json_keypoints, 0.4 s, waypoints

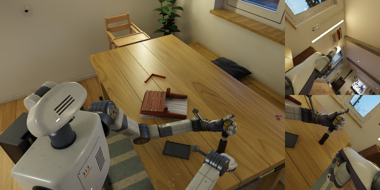R 579 235 153, 0 1 -100, 50 87 1, 7, tips 18 31 107, 18 62 107, 6 44 74, -10 40 66, -22 39 59. L 621 399 232, 44 -86 24, -80 -50 -34, 0, tips 69 -93 80, 22 -48 85, 5 -40 79, -11 -41 77, -29 -44 74. Base. Camera 454 -347 1037, -26 73 -63, 96 28 -7
{"right": {"points": [579.0, 234.4, 272.7, 572.1, 223.7, 152.6, 585.5, 246.9, 152.7], "thumb": [18.0, 31.1, 106.9], "index": [18.0, 62.2, 107.3], "middle": [6.4, 43.5, 74.2], "ring": [-10.1, 40.2, 66.1], "little": [-21.6, 39.2, 59.4]}, "left": {"points": [567.5, 503.0, 203.1, 612.6, 394.3, 228.5, 628.6, 404.3, 235.3], "thumb": [68.7, -93.2, 79.9], "index": [21.9, -47.8, 85.0], "middle": [4.8, -40.0, 78.6], "ring": [-11.0, -40.5, 77.5], "little": [-28.8, -44.4, 73.7]}, "base": [0.0, 0.0, 0.000]}

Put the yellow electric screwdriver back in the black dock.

{"right": {"points": [578.7, 234.0, 273.0, 571.9, 223.4, 152.9, 585.2, 246.5, 153.1], "index": [18.0, 62.0, 107.2], "middle": [6.3, 43.7, 73.8], "ring": [-10.1, 40.3, 65.9], "little": [-21.5, 39.1, 59.4]}, "left": {"points": [567.4, 503.3, 186.9, 612.8, 394.4, 211.1, 628.8, 404.4, 217.7], "thumb": [64.7, -95.4, 80.1], "index": [21.9, -46.3, 82.4], "middle": [4.8, -40.8, 73.3], "ring": [-11.1, -40.8, 74.3], "little": [-28.8, -44.1, 72.3]}}
